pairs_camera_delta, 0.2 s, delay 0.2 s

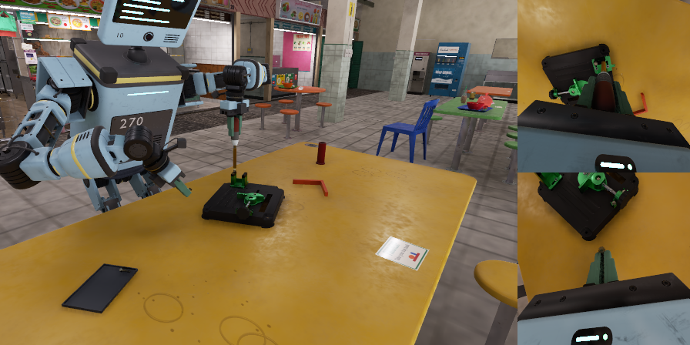R -218 56 948, 42 63 65, 66 28 -70, 4. L -92 -154 1217, -3 93 36, 62 -26 74, 30. Base. Camera 529, 3 -94 -35

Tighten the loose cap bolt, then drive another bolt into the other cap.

R: position x=+0 y=+0 z=+0 grip=-4 | L: position x=+0 y=+4 z=+1 grip=-29 | base forward=+0 left=+0 turn_left=+0.0
